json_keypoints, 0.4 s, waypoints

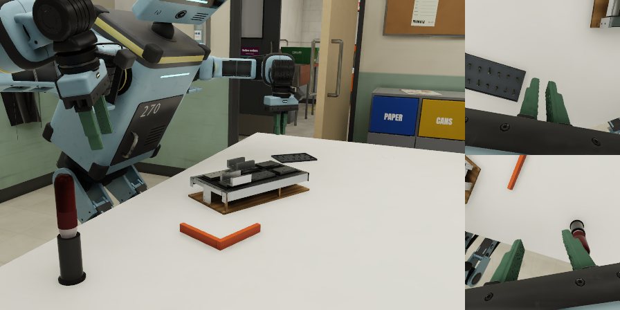R 347 -564 259, 5 26 -96, 39 -89 -22, 56. L 440 248 129, 0 0 -100, -68 -73 0, 12. Base. Camera 850 -1163 422, -37 89 -25, 92 39 2
{"right": {"points": [340.7, -595.1, 374.6, 332.1, -529.8, 267.3, 362.0, -597.8, 250.5]}, "left": {"points": [439.9, 248.9, 248.6, 429.5, 236.8, 128.6, 450.9, 260.1, 128.6]}, "base": [0.0, 0.0, 0.000]}

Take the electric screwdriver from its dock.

{"right": {"points": [315.4, -627.8, 359.6, 302.7, -589.8, 240.2, 328.4, -661.5, 239.0]}, "left": {"points": [447.1, 337.0, 196.0, 435.4, 326.5, 76.0, 458.6, 348.0, 76.0]}, "base": [0.0, 0.1, 0.000]}
